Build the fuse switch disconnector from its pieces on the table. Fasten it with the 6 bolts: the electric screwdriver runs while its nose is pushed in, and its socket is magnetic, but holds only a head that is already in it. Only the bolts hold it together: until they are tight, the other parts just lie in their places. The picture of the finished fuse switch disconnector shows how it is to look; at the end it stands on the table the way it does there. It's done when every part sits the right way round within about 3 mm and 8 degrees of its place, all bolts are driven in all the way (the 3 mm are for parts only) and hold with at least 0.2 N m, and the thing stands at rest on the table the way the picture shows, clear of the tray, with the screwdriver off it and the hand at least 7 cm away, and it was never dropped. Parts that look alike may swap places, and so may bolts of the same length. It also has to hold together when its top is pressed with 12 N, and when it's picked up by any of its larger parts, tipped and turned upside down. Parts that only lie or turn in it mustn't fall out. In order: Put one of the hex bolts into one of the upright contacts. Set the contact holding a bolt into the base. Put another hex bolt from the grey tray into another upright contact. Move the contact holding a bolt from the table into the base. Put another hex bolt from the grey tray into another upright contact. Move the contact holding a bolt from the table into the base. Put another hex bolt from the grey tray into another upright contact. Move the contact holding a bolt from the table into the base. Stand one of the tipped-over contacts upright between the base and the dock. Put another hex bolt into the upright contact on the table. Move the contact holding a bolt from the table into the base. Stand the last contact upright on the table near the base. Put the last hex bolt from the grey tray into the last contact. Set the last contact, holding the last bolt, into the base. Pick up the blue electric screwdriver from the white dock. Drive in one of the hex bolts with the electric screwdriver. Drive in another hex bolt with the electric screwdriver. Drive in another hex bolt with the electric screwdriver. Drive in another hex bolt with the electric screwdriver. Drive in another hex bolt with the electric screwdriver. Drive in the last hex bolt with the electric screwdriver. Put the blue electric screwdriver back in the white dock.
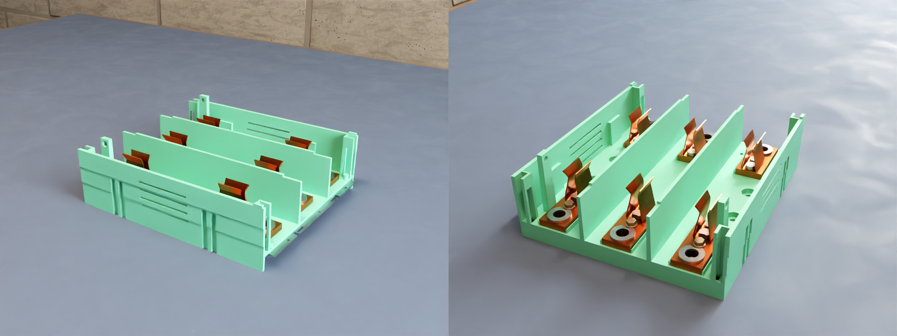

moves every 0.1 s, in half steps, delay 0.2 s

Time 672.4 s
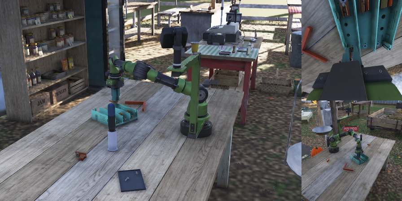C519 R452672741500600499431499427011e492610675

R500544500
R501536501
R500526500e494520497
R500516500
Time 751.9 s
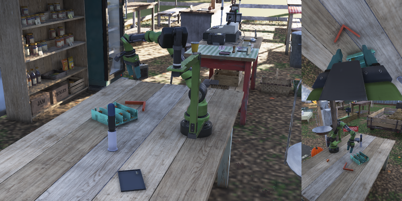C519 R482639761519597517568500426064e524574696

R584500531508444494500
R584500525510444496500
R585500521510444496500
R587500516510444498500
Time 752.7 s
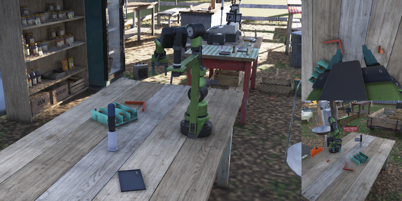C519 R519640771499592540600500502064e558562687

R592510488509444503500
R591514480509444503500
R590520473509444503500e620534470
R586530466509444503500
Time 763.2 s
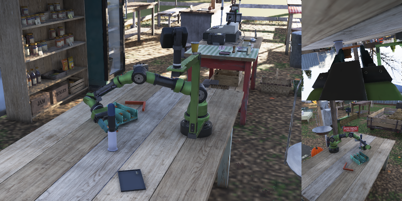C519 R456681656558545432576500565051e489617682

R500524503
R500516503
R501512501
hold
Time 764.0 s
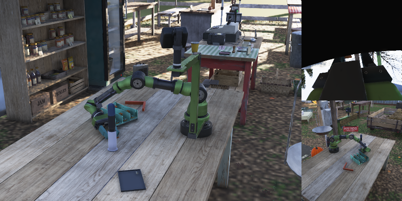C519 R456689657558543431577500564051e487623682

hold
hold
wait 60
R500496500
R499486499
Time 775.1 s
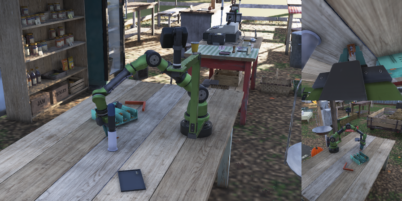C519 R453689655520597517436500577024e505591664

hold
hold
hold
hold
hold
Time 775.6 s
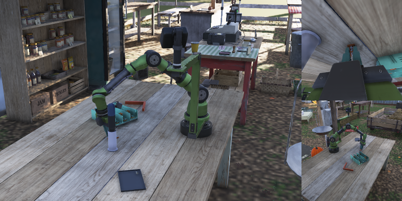C519 R453689655520597517436500577011e505591664

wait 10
R500498500
R500488500
R501476501
R504460501500498500500
R516452501500492500500
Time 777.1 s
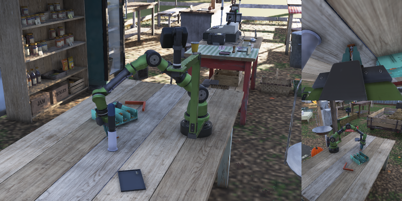C519 R453689655520597517436500577011e505590664

R544462506500478500500
R570478511501464499500
R581492514501458499500
R578500514501458499500
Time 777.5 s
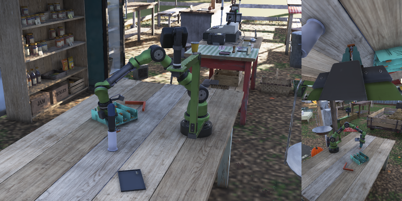C519 R458679655518597518430500571011e511584665

R570506511500462500500
R555510509500468500500
R544516506501476499500
R533520506501484499500
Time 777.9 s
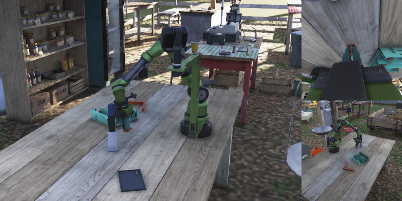C519 R474679658512597523412500547011e523574668

R520524505500490500500
R507526501
R503526500
R500522500
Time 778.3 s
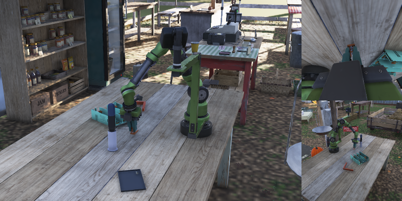C519 R481683659509597525406500534011e526572668

R499516501
R499510501
hold
R500500500500500500514
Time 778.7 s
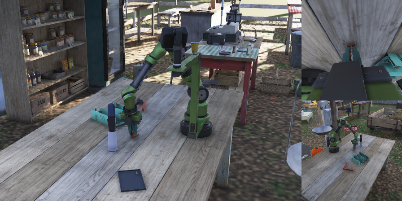C519 R481688659509597525406500534011e523574667

R500500500500500500513
hold
hold
hold
hold
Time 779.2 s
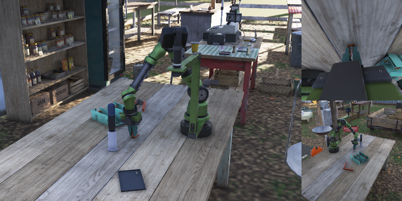C519 R481689660509596525406500534011e523574667

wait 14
R500494500
R500484500
R500470500
R499454501
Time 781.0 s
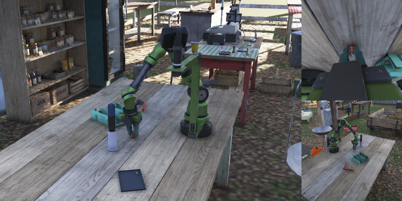C519 R482688660509596525406500534024e523574667

R500446489500496500500
R505448466501492499500
R507460438501486499504
R507472415501482499500
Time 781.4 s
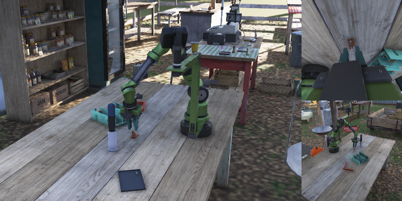C519 R481679659508597525406499533024e528571669

R508482402501478499500
R510488399501476499500
R512490398501476501500e496516455
R512494398501476501500
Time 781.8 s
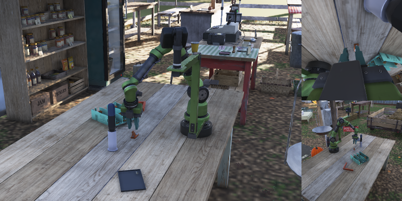C519 R483672642506596527402500521024e530571664

R510498399501474499500e481526459
R510502399501474499500e469534462
R509506398500474500500e461542463
R506508395500472500500e458550460
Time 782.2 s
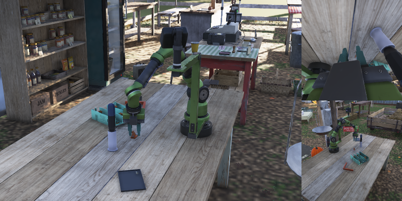C519 R485671620501596529400500502028e527575655

R506510395501474501500e459558456
R509512398501476501500e465566450
R511516402500478500500e471570447
R509522409500478500500e479572447
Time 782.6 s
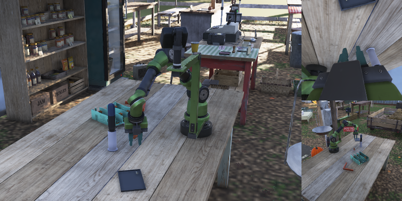C519 R486673597495595530402500482028e519586645

R508528422500482500500e486570451
R506532439500486500500e491566458
R503536462499490501500e489554473
R501536482499494501500e487538490
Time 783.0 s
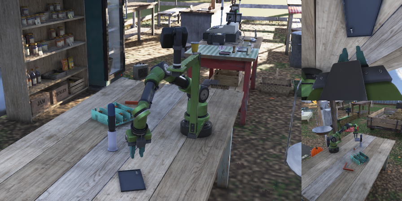C519 R488677578491595530406501467028e514602634

R500530494
R500520500e489518503
R500510500
hold
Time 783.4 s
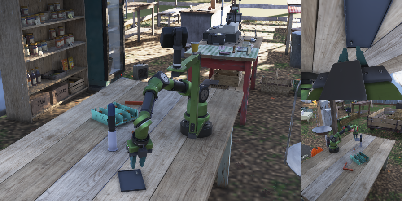C519 R489684573489595529407501463028e512610630

R500500500
hold
hold
hold
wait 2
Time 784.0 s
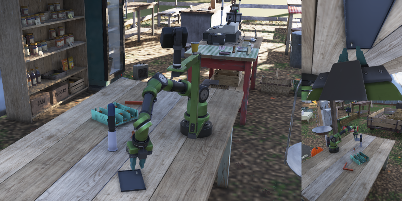C519 R489686573489595529407500463028e511612630

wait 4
R500502500500502500489
R499508501500506500500
R497514503500508500500
R496518502500508500500
R496518502500506500500
R499514501500504500500
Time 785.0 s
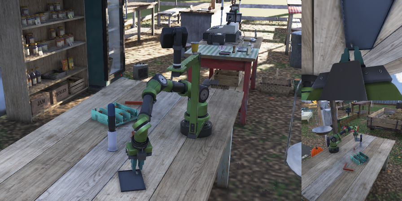C519 R488688573490595529406500466017e510613630

R500508500
R500506500
R500504500
hold
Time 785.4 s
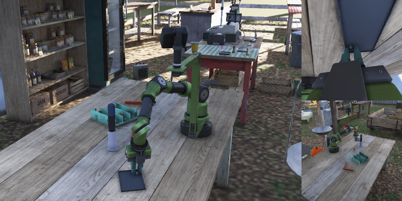C519 R488690573491595529405500469017e510615630

R500502500500500500483
hold
hold
hold
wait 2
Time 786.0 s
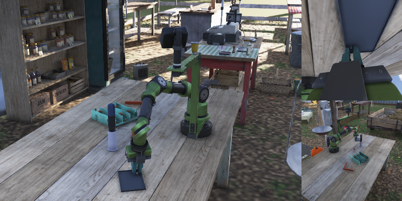C519 R488691573491595530405501469009e510615630

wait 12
R500496500
R500486500
R500472506
R502458518500504500500
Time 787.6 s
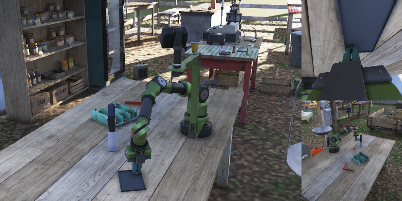C519 R488690573491595529405500469008e510615630

R501456540500508500500e485460541
R497466572501514499500
R492480598501518499500
R491488608501520499500
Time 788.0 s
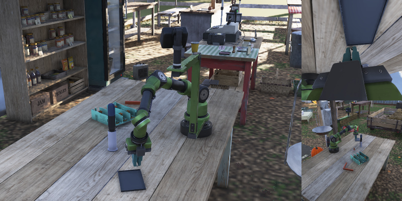C519 R488683577491595529404500471008e509608635

R492496606501522499500e477462591
R494500605500522500500
R495504598501520501500
R498510586501518499500e493482568
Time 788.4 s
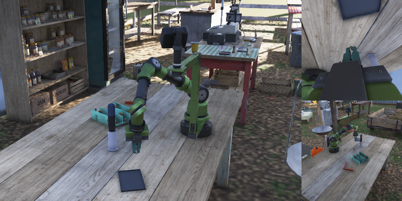C519 R487680599496595531401500485008e503598654

R497516572501516499500
R496518560500512500500
R495518545500508500500
R498520534501506499500
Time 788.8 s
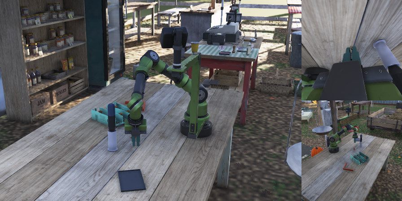C519 R486682618500595531400500499008e501593669

R501522523501504499500
R500522511500504500500
R499522504
R499520501
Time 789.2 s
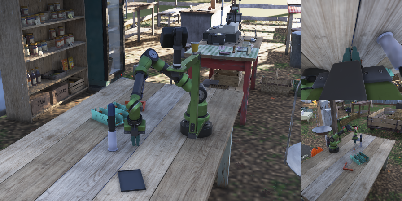C519 R486686626502595531400501504008e501593674

R499518499
R499512499
hold
R500502500
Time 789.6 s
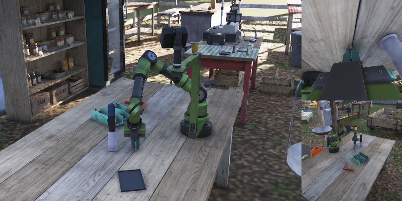C519 R486690627502595531400500505008e499596674

R500500500500500500515
R500500500500500500509
Re496504504
hold
hold
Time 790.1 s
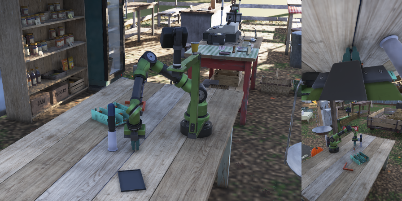C519 R486691626502595531400500505008e499596674

hold
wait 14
R500500500508500500500
R500500500517498500500
R499500499525496499500
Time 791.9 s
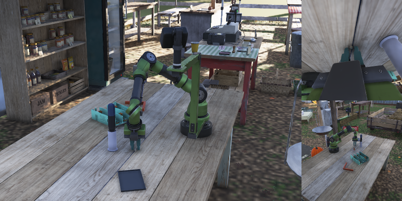C519 R486691626502595531400500505017e499597674

R499498499531496499500
R500498500533498501500
R500498500534498499500
R500498497534500499500
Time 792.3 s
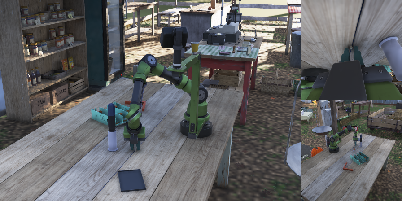C519 R485691626502588547400500503017e499598663

R500498497534500499500
R500498497534500499500
R500498497535500501500
R500498497535498501500
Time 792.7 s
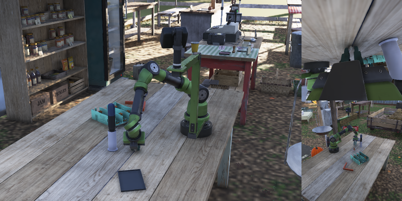C519 R485690626502574568400500503017e502603649

R500498497533498501500
R500498497524500501500e513534463
R501500499514500500500
R500502500
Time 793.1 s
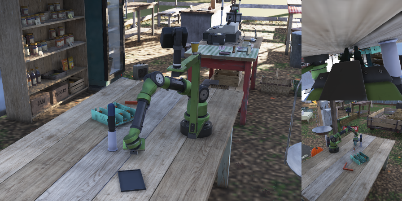C519 R485690625502554584400500502017e507611634

R499502501503500500500e494508503
R499502501
R500502500
hold
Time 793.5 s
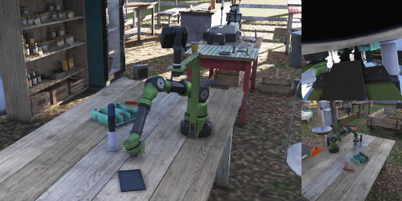C519 R485690625502548588400500502017e508615632

R500500500500500500483
R500500500
hold
hold
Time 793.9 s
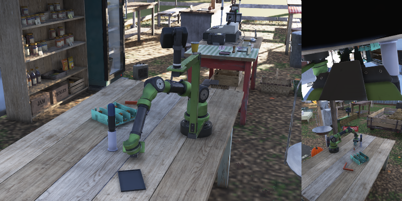C519 R485690625502548588400500503017e507615632

hold
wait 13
R500496500
R500486500
R501474501497500500500
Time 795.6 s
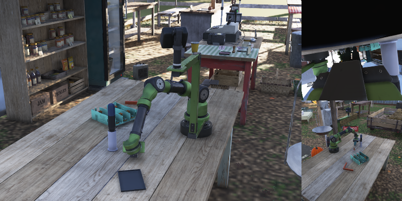C519 R485690625502548588400500503008e507615632

R502458504489502500500
R499450513477506501500
R499454530463510501500
R500462547455512501500e473422629
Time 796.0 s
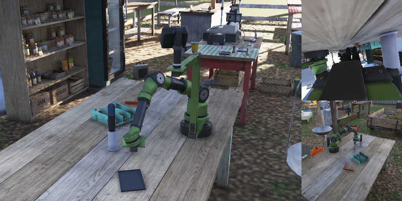C519 R486683626503553585400500503008e508610635

R501472554451512503500
R501480554451512505500
R498486554449512507500
R497490552449512507500e527456642
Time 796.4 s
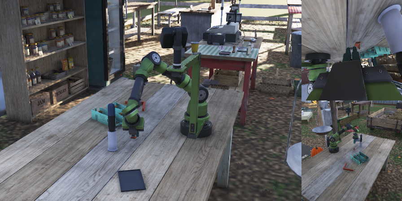C519 R486676636507578562401500511008e504594660

R497494552449514507500
R497496552451514508500
R496500554451512511500e562486632
R494502555449512512500
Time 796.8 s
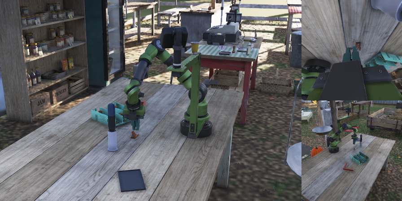C519 R485674647506596527402500521008e510583690

R494504561451512511500
R493506562455512512500
R493512557461512512500
R494520544468508511500e556550586
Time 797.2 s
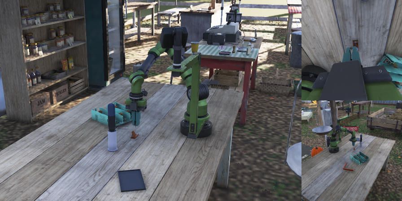C519 R485675659498600490404501529008e525583718

R498528526480504506500
R499528510492502503500
R500522503
R500512500
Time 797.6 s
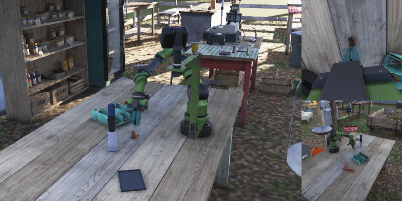C519 R484679666490595471406501534008e537592736

R500504500
hold
hold
hold
hold
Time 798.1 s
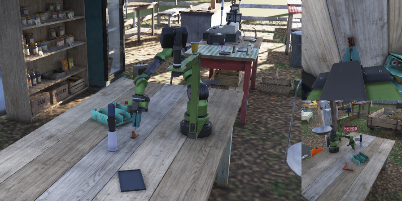C519 R484682667490595471406500534008e536593737

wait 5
R500504500
R500510497
R498518496
R497526494
R498528493
R498520496
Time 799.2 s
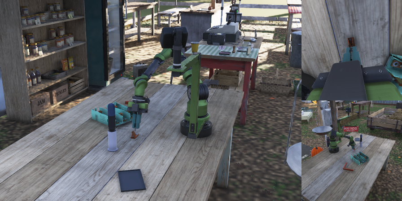C519 R484684666490595471406500534008e534593736

R500512497
R500508500
R501506501
R501504501
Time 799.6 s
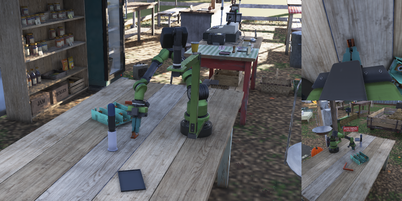C519 R483688665490595471406500534008e531595736

R500504500
R500504500
hold
R500502500
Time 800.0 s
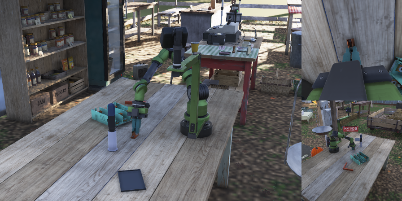C519 R484689665490595471406500534008e530595736

hold
hold
hold
hold
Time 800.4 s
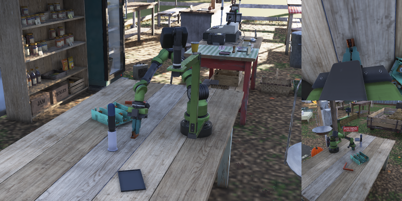C519 R484690665490595471406500534008e530595735

hold
hold
R500500500500500500516
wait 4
R498500496504500498500
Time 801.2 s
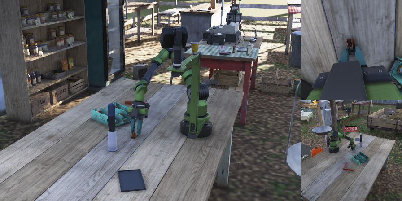C519 R484690665490595471406500534024e530595735

R497500492508500497500
R494500489515500495500e471486467
R494500486521500492500
R494498483524502492500
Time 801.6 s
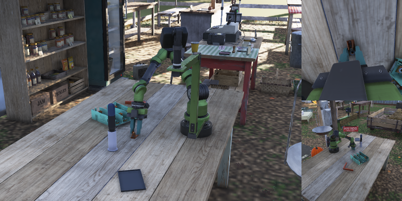C519 R483690664491596475406500534024e528594733

R493498482524502492500
R493498482521500492500
R495500482521500492500
R497502489515500495500
